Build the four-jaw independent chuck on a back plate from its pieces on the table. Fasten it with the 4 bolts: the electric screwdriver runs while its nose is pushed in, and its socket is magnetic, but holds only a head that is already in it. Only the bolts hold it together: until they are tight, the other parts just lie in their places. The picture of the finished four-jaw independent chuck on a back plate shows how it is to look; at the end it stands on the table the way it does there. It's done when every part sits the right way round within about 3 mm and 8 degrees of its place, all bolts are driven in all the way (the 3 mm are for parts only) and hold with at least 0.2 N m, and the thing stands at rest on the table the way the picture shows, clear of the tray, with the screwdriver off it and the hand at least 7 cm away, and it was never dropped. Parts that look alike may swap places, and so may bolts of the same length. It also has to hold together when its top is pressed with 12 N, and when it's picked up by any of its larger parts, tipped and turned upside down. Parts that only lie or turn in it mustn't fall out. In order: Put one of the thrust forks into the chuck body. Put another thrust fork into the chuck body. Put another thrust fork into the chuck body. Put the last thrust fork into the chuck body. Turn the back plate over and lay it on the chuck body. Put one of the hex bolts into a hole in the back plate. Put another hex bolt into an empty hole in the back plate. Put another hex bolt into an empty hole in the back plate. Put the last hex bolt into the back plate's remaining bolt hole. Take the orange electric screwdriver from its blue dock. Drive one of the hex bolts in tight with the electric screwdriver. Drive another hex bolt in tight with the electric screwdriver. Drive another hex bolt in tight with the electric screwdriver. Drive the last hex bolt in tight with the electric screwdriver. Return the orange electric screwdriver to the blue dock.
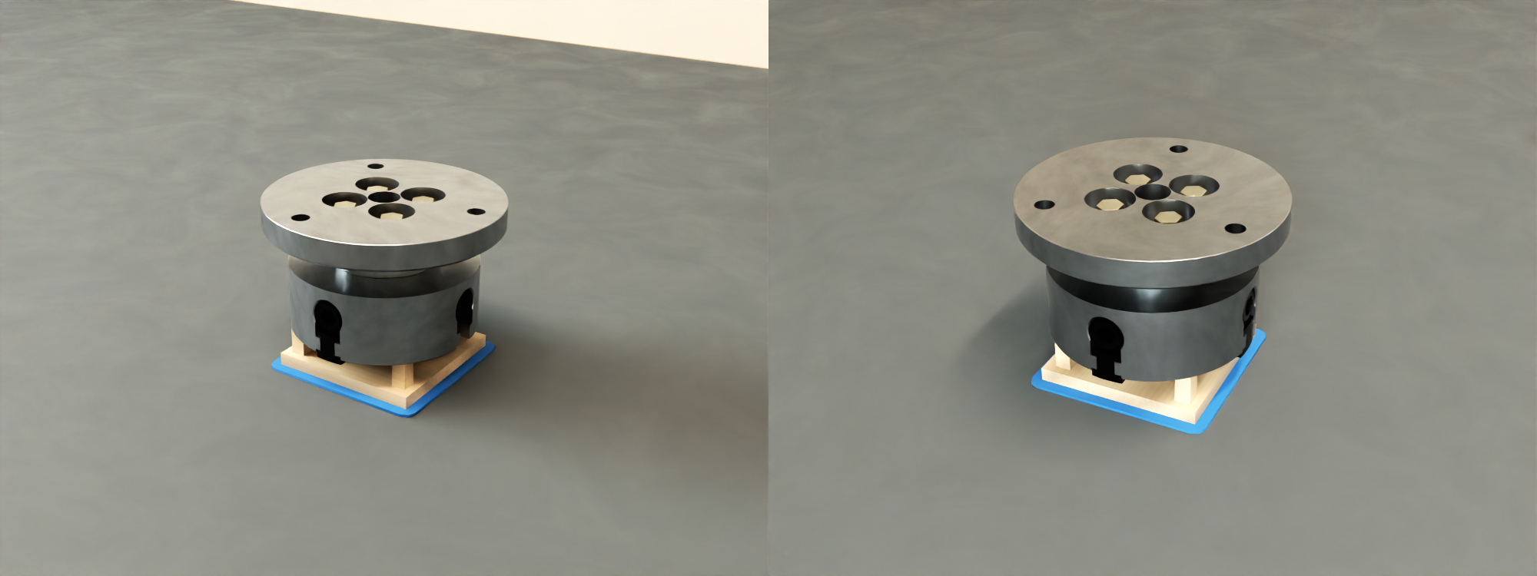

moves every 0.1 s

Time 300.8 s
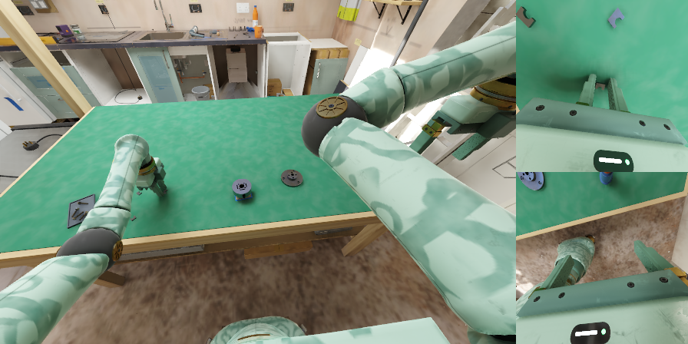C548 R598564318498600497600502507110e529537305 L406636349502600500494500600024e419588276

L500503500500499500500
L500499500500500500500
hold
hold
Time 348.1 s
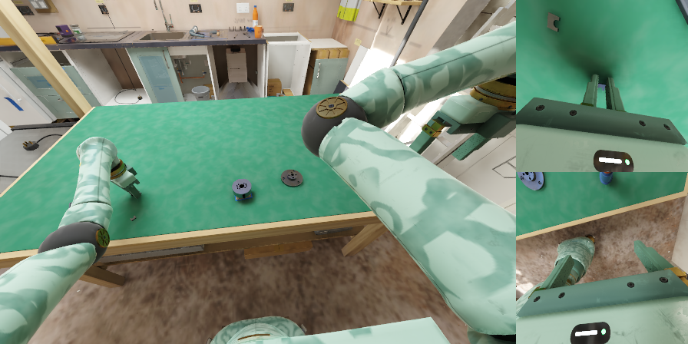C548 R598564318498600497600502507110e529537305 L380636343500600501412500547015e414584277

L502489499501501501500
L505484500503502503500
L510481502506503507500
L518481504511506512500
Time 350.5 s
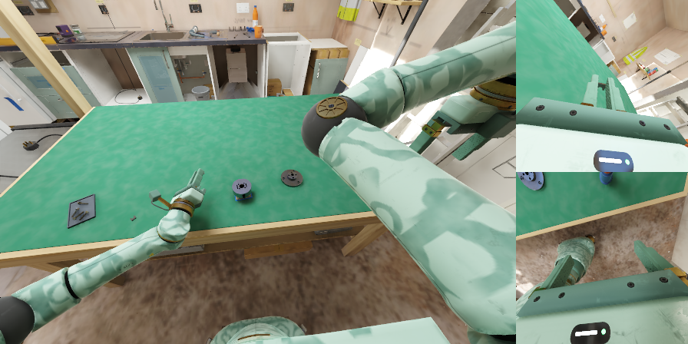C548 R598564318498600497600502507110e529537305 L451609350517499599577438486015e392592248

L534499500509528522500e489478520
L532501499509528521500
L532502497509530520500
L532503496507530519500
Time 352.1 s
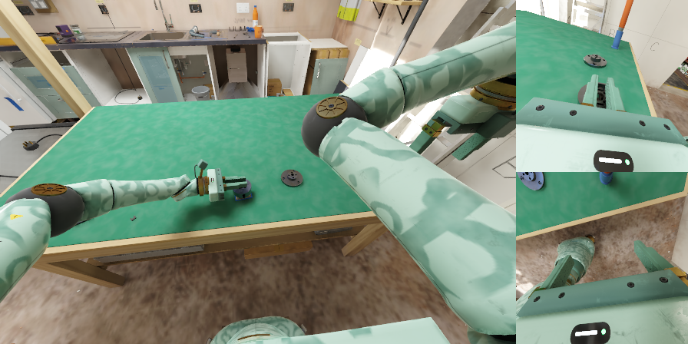C548 R598564318498600497600502507110e529537305 L489619345595518525526498403015e409565286

hold
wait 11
L501501500
L501503500
L501503499
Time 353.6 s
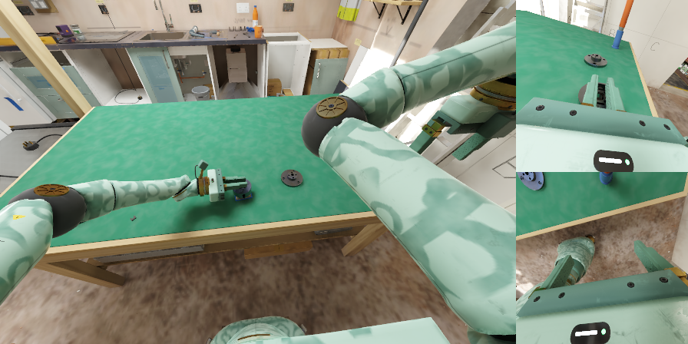C548 R598564318498600497600502507110e529537305 L489620345595518525526498403015e409566286

L500503499
hold
L500502500
L501502500500500501500
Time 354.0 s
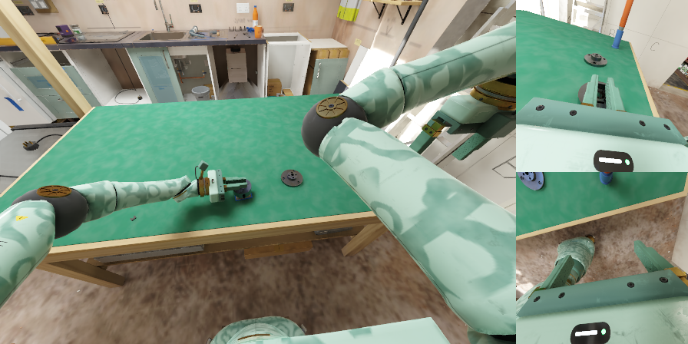C548 R598564318498600497600502507110e529537306 L489621345595517525526498403015e410567286

hold
hold
L502502500
hold
L502502500
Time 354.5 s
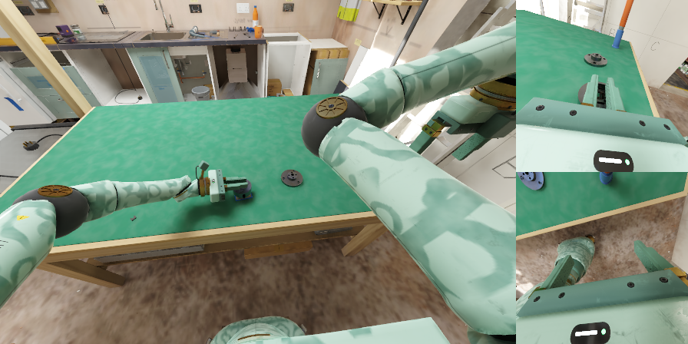C548 R598564318498600497600502507110e529537306 L490621345595518525526499403015e410567286

L502501500
hold
L502501500500500499500
L502501501501500498500
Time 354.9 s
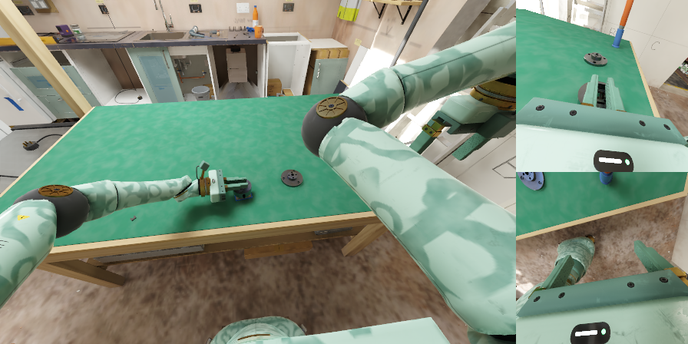C548 R598564318498600497600502507110e529537305 L490621345595518525526498403015e410567286

L501500500501500497500
L501500500501500497500
L501500499501501497500
L502500499501501496500
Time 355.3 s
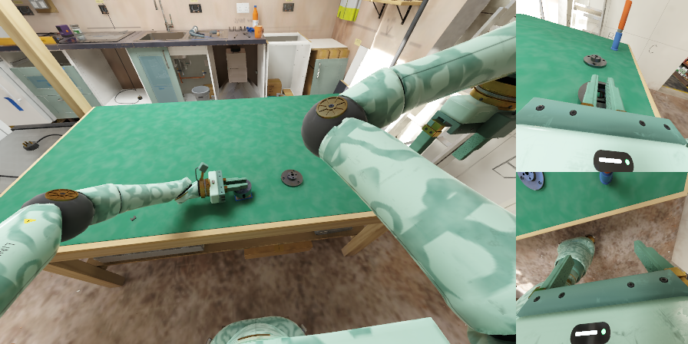C548 R598564318498600497600502507110e529537305 L490622345596514525525499403015e412569285

L501499499501500496500
L501499500501500496500
L501500500
hold
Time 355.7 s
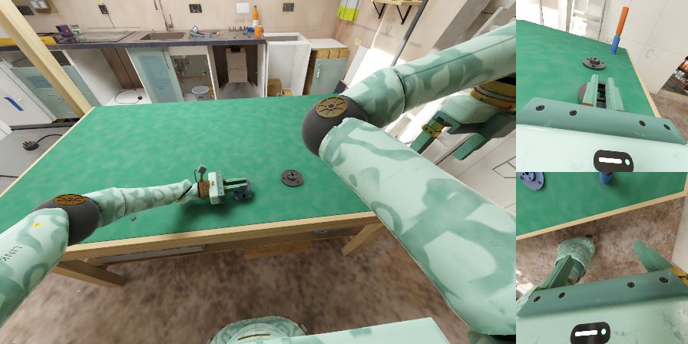C548 R598564318498600497600502507110e529537305 L489622345597508524524499403015e413572285

hold
L501500500
L501501500
hold
hold
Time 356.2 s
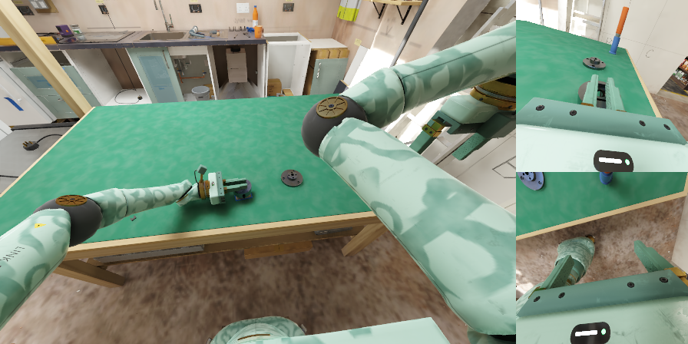C548 R598564318498600497600502507110e529537306 L489622345597508524524499403015e413572285

L501500500
L501501500
hold
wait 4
Le503497503
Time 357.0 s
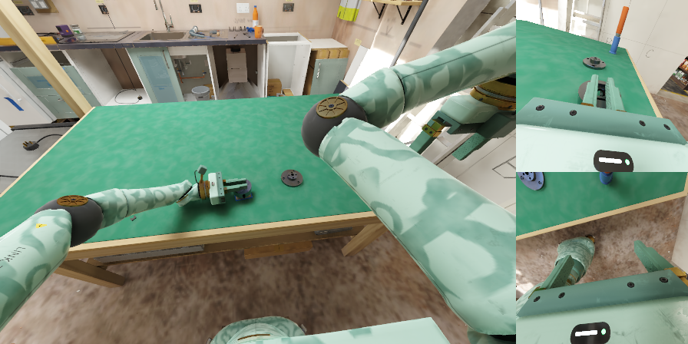C548 R598564318498600497600502507110e529537306 L489622345597508524524499403015e414573285

L501500500500500500515
L501500500500500500507
L500500500
hold
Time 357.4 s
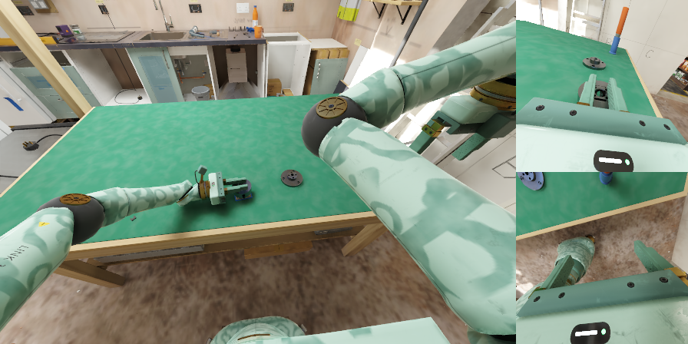C548 R598564318498600497600502507110e529537305 L490623345597508524524499403022e414572285

hold
hold
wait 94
L500498500
L500495500
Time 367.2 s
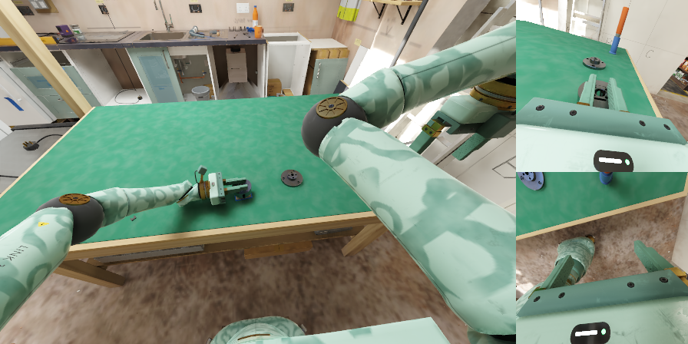C548 R598564318498600497600502507110e529537305 L490622345597508524524498403022e414572285

L498490500501499501500
L494486499503497503500
L487484497506494507514
L478483495510491512500
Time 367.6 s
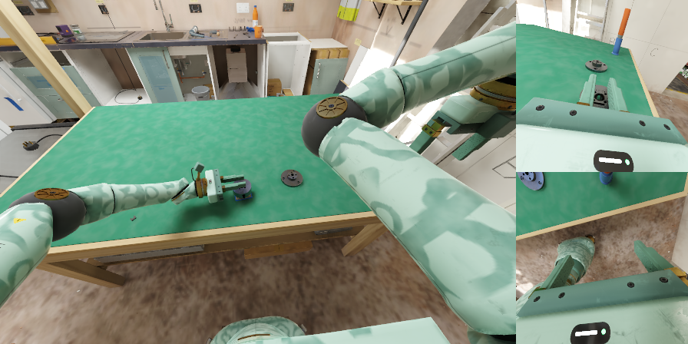C548 R598564318498600497600502507110e529537305 L488618345596510527527502404022e407566284

L469486493513487517500
L464491492516485521500
L461495492516486525500
L459498491514487528500
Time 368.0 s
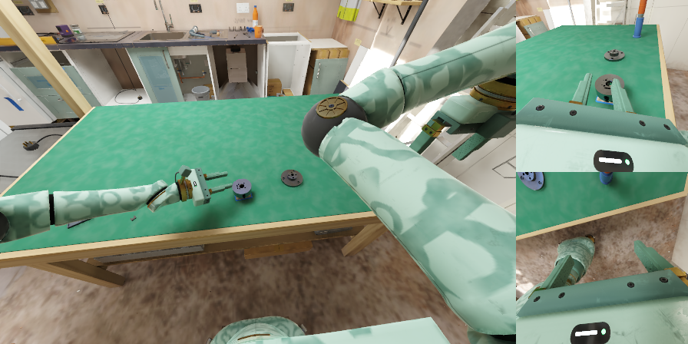C548 R598564318498600497600502507110e529537305 L474614342581529551542534416036e387560272

L458500489511490529500
L455501487508492532500
L453500487506493533500
L451501487503495534500
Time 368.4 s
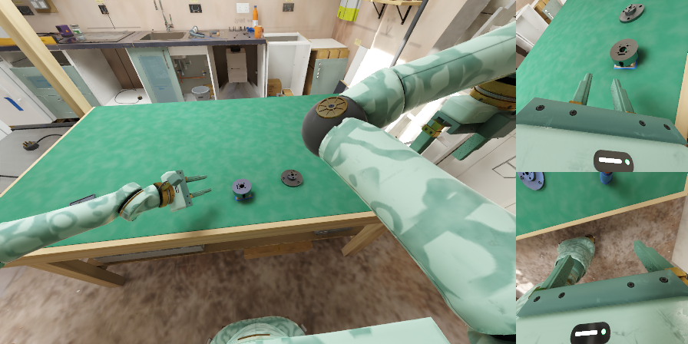C548 R598564318498600497600502507110e529537306 L456615337555552565530560426036e376565254

L451502486499498534500
L450503485495502534500e488466497
L450505483491505533500
L451507483487507531500
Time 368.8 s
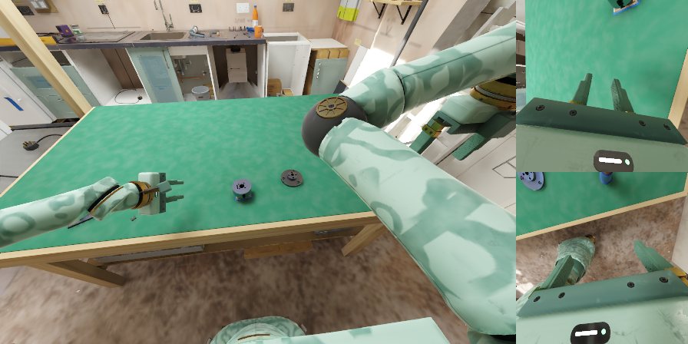C548 R598564318498600497600502507110e529537305 L434616330526575562499564423036e370553250

L451509482483510529500
L449510481480514526500
L449511479477517521500
L451512479476518515500
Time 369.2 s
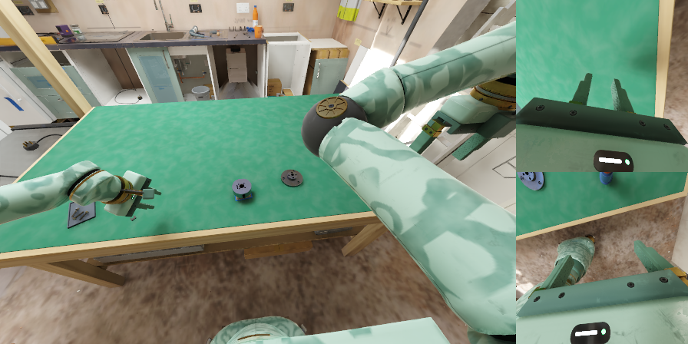C548 R598564318498600497600502507110e529537305 L413620322504593537464536414036e369545250

L455514480475518511500
L462517483478517507500
L470519487482514504500
L479520492488509503500
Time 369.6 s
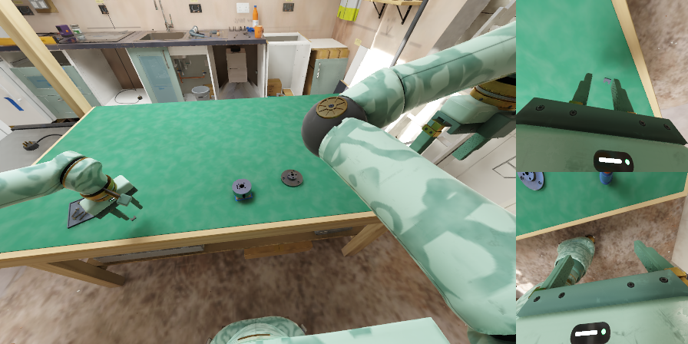C548 R598564318498600497600502507110e529537305 L397625315499600507441505419036e370543253

L488518496493505502500
L495514498
L498509500
L499504500
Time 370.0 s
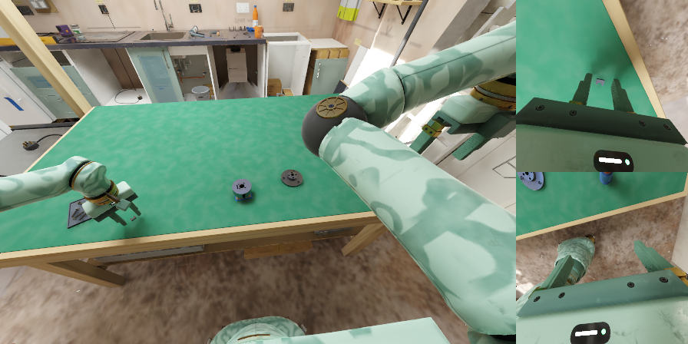C548 R598564318498600497600502507110e529537305 L393631313498600500437499422036e372545256

hold
hold
hold
hold
hold
hold
hold
hold
L500500500
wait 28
L500500500500500500487
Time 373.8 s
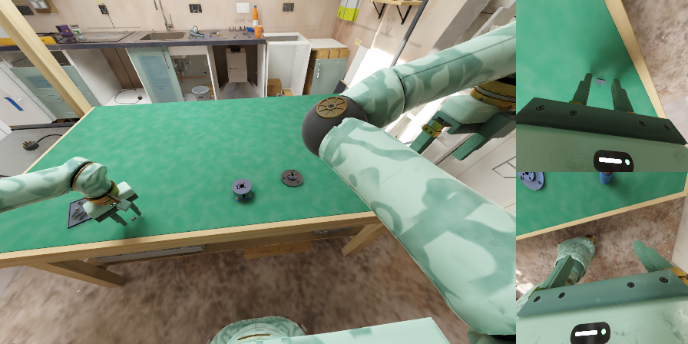C548 R598564318498600497600502507110e529537305 L393632314498600501438499422036e372545256

L500503500
L500505500500499500500
L500506500
L500505500
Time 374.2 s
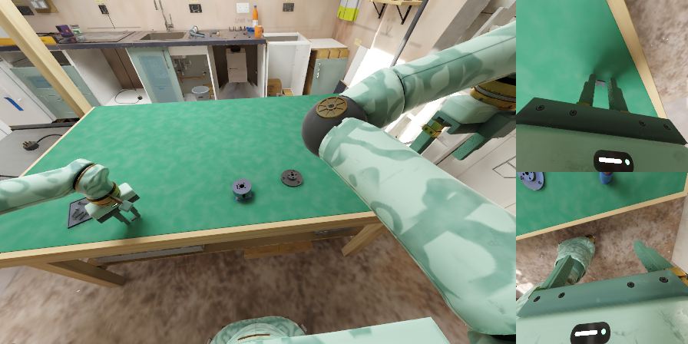C548 R598564318498600497600502507110e529537305 L393634314498600501438499421023e372546257

L500505500501500499500
L500504500
L500504499500500500500
L501505499
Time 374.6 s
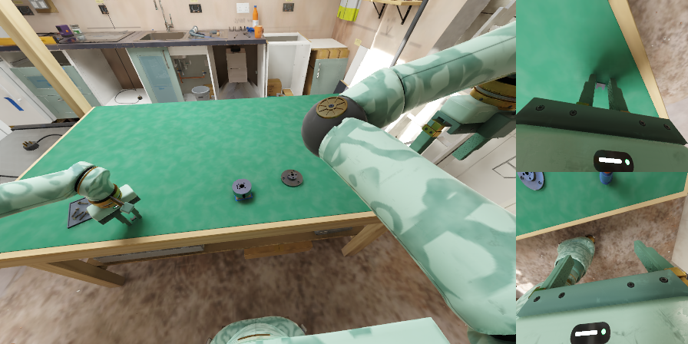C548 R598564318498600497600502507110e529537305 L393636314498600501438500421023e372547257

L501505499
L500499500
hold
hold
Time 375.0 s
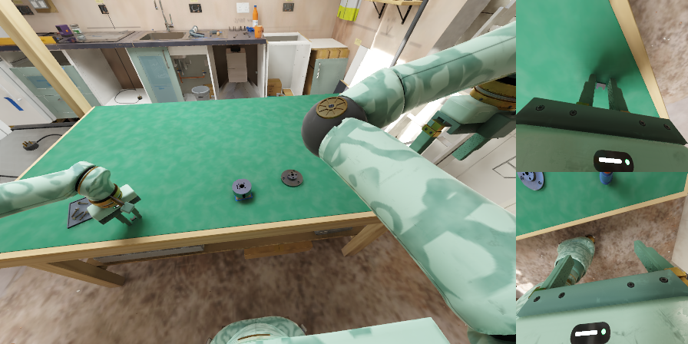C548 R598564318498600497600502507110e529537305 L393636314498600501438500421023e373547257

hold
hold
L500500499
L500500499500500500477
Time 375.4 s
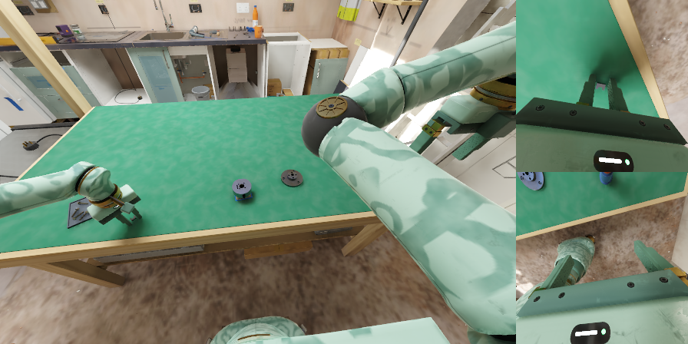C548 R598564318498600497600502507110e529537305 L393636314498600501438500421019e372547257

hold
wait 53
L500499500
L500496500
L501491500501499500500
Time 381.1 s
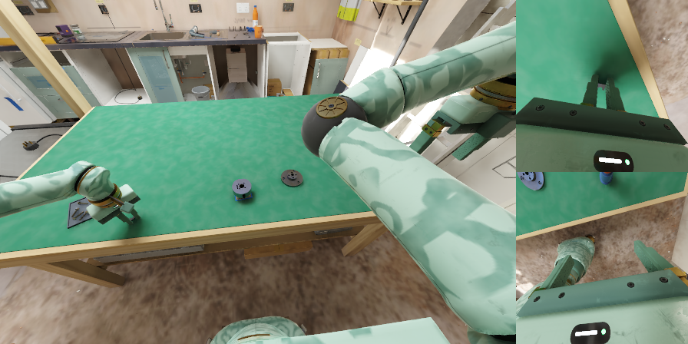C548 R598564318498600497600502507110e529537305 L393635314498600501438500421015e372547257

L504486502503498500500
L508481504506495499500
L516479508510490498500
L523480511515486497500
